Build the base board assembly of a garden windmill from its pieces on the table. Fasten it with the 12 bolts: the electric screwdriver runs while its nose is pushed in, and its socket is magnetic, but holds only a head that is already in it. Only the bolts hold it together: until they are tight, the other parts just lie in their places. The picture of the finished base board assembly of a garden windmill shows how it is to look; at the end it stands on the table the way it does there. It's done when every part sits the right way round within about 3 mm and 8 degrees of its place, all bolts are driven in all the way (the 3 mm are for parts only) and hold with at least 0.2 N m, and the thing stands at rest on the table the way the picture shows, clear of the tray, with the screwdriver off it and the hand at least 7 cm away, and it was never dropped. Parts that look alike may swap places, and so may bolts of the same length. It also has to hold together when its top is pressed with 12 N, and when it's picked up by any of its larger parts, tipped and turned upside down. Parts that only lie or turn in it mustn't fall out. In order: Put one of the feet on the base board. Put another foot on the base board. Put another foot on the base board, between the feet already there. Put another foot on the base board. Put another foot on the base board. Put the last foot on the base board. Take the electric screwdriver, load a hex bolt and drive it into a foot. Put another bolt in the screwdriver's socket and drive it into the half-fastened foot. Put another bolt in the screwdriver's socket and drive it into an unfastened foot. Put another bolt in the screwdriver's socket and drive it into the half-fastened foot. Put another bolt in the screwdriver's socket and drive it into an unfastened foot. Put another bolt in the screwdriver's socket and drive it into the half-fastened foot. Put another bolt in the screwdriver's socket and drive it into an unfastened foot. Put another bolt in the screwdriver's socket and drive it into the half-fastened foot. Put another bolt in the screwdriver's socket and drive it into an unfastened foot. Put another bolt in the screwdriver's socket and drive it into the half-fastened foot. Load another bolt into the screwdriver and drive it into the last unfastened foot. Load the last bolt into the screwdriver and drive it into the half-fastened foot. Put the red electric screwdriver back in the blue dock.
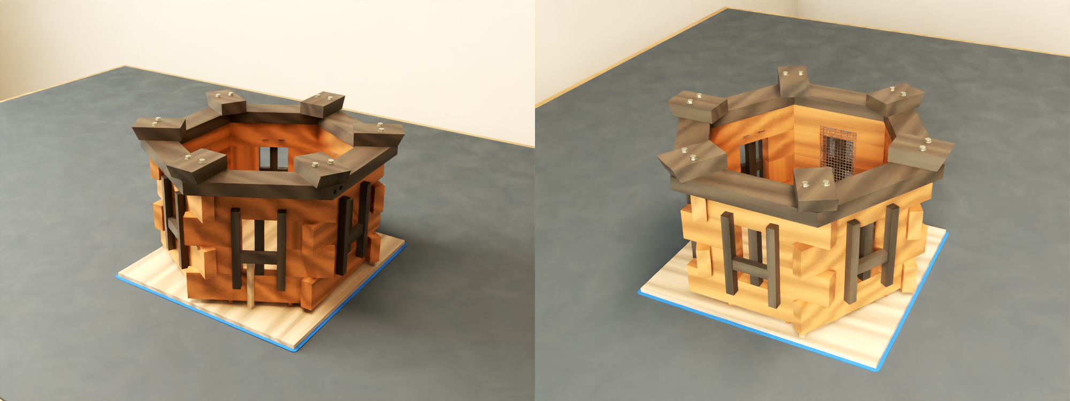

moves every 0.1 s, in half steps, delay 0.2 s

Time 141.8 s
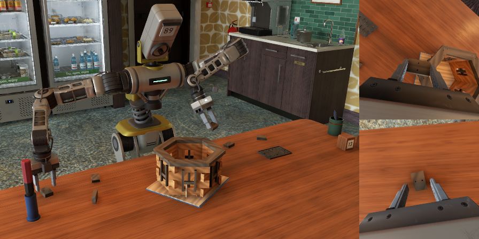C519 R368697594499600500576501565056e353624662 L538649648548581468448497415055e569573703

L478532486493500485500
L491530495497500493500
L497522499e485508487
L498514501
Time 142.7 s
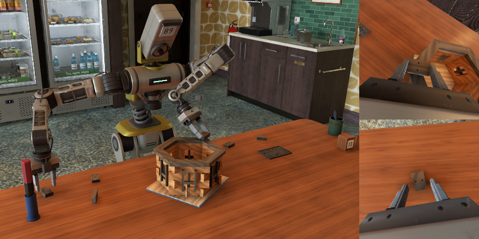C519 R368697594499600500576500565056e353625663 L530657643561569460447498415055e551576685

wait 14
L501502502
L500506504
L500510504
L500510504
L499508503
L500506500501500502500
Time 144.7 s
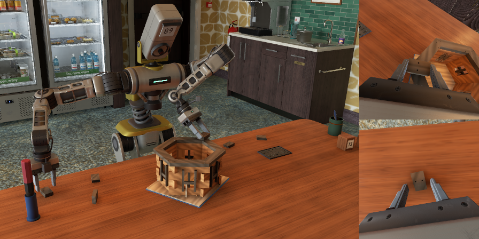C519 R368697594499600500576500565056e353625663 L530659644561569460447498415055e551576685

L500506500
L500506500
hold
L498504501
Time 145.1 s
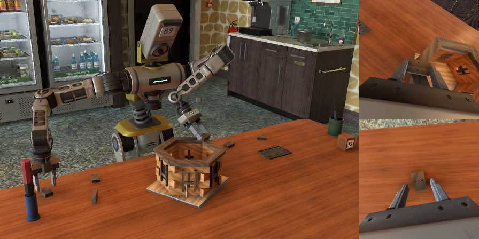C519 R368697594499600500576500565056e353625663 L530660644560569461447498415055e551577684

hold
hold
hold
hold
hold
hold
hold
hold
hold
hold
hold
hold
hold
L496504500
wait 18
L494504501503502503500
hold
hold
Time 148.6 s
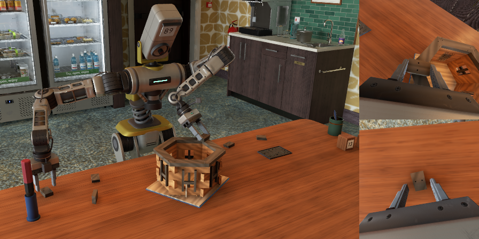C519 R368697594499600500576500565056e353625663 L531660644561569461447498415055e550578684

hold
hold
hold
hold
L494504501501500502500
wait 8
L496500502
L498496501
L498494501
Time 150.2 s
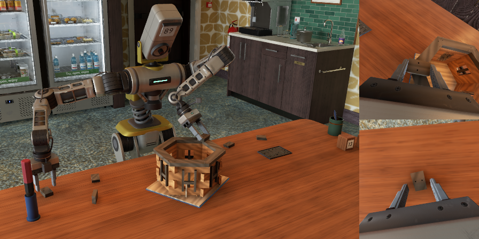C519 R368697594499600500576500565056e353625663 L531660644561569461448499415055e551578684

hold
hold
L500504500
L500506500
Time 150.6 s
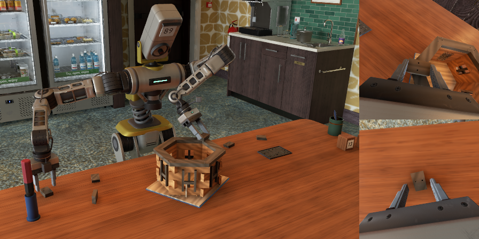C519 R368697594499600500576500565056e353625663 L530659644560570461447499415055e551577685

L500506500
L500506500
hold
hold
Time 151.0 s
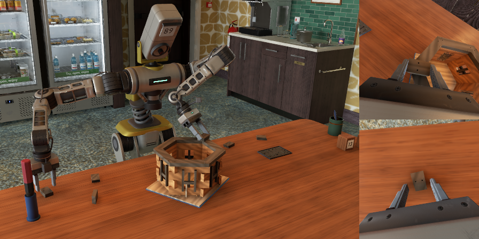C519 R368697594499600500576500565056e353625663 L530660644561569461447498415055e551578684

hold
hold
hold
hold
hold
hold
hold
hold
hold
hold
hold
hold
hold
hold
hold
hold
hold
hold
hold
hold
hold
hold
hold
hold
hold
hold
hold
L498504501
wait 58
R500504500500500500503 L498504501501502502517
R500512500e500490496 L498502501
